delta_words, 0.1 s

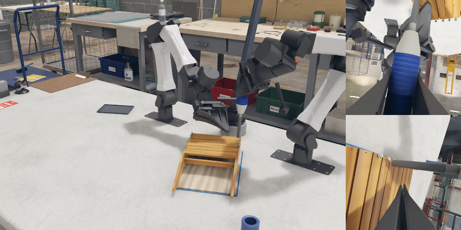R 172 512 1108, 19 51 -84, 27 -85 -45, 3. L 215 387 1103, -63 47 62, -72 -5 -69, 37. Camera 618, -1 38 92, 100 2 0

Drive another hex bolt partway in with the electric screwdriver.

R right 0 tipaway 0 L right 1 up 4 away 1 tipleft 1 close 10
